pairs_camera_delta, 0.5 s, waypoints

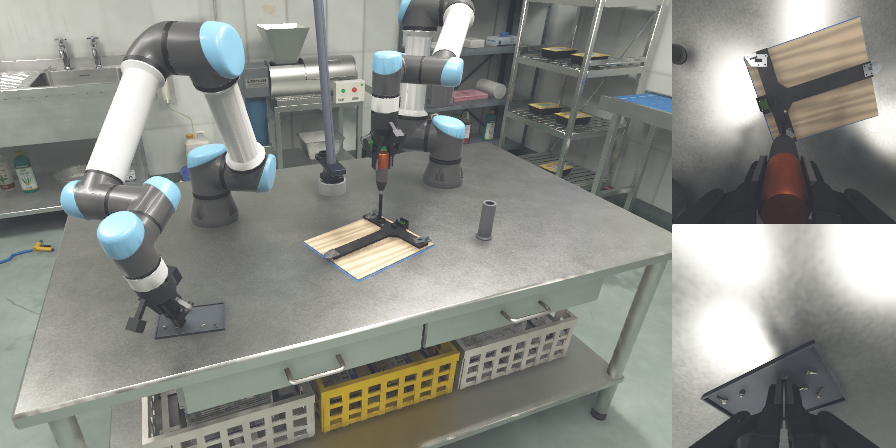R -347 205 1027, 11 68 72, -94 -16 30, 2. L 134 -181 1357, 0 88 47, -94 17 -31, 35. Camera 700, 0 -88 -48

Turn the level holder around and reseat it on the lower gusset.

R: position x=+4 y=-22 z=-7 rotation rx=+0.8 ry=+1.6 rz=+1.7 grip=-2 | L: position x=+0 y=+5 z=+3 rotation rx=+0.1 ry=-0.1 rz=+0.2 grip=-35
